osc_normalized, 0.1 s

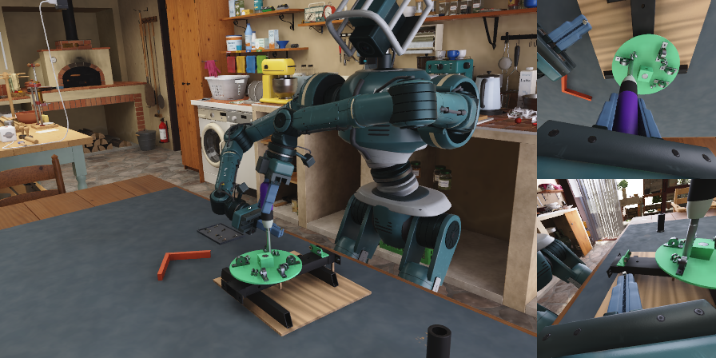R 363 -89 101, -26 93 -27, 96 28 7, 2. L 462 -16 220, 32 -14 -94, 41 91 1, 29. Base. Camera 1094 800 584, -60 -75 -28, -77 63 -5

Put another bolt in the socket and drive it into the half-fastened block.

[-0.003, 0.027, -0.011, 0.023, 0.037, -0.006, 1.00, 0.000, 0.000, 0.000, 0.000, 0.000, 0.000, 1.00, 0.000, 0.000, 0.000]
